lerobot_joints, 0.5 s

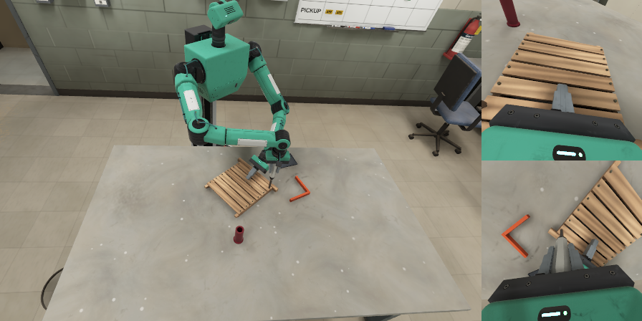R joints 81 29 -82 75 -99 91 -94, 703 -176 181, 0 0 -100, -65 -76 0, 27. L joints 48 5 -69 71 84 -44 131, 581 -217 42, 0 -83 -56, -100 0 0, 0. Torso joints 643. Base. Camera 1141 -926 1127, -46 51 -73, 69 72 8
{"right_j1.pos": 80.9, "right_j2.pos": 28.6, "right_j3.pos": -82.4, "right_j4.pos": 74.6, "right_j5.pos": -98.6, "right_j6.pos": 90.7, "right_j7.pos": -94.5, "right_grip.pos": 25, "left_j1.pos": 48.0, "left_j2.pos": 4.6, "left_j3.pos": -69.0, "left_j4.pos": 70.6, "left_j5.pos": 83.7, "left_j6.pos": -44.2, "left_j7.pos": 131.4, "left_grip.pos": 0, "t1.pos": 643.5, "forward.pos": 0.0, "left.pos": 0.0, "turn_left.pos": 0.0}

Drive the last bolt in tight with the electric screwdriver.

{"right_j1.pos": 80.4, "right_j2.pos": 28.5, "right_j3.pos": -82.6, "right_j4.pos": 74.2, "right_j5.pos": -98.9, "right_j6.pos": 90.2, "right_j7.pos": -94.7, "right_grip.pos": 13, "left_j1.pos": 48.0, "left_j2.pos": 4.3, "left_j3.pos": -69.5, "left_j4.pos": 69.7, "left_j5.pos": 83.3, "left_j6.pos": -44.5, "left_j7.pos": 131.6, "left_grip.pos": 0, "t1.pos": 642.9, "forward.pos": -0.1, "left.pos": -0.1, "turn_left.pos": 0.0}
